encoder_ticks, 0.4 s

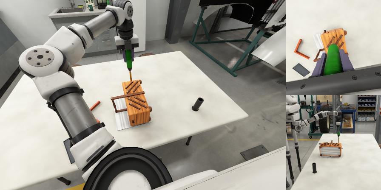R joints -32 112 86 78 69 98 -47, 802 -97 338, 0 0 -100, -2 -100 0, 32. Torso joints 641. Base. Head -16 49. Camera 245 -21 670, 63 -18 -76, -27 -96 0
1684,3326,3031,2936,2830,3159,1512,32,641,0,0,2048,1868,2607

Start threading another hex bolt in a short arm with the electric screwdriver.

1686,3322,3035,2933,2834,3156,1515,23,642,0,0,2048,1868,2607
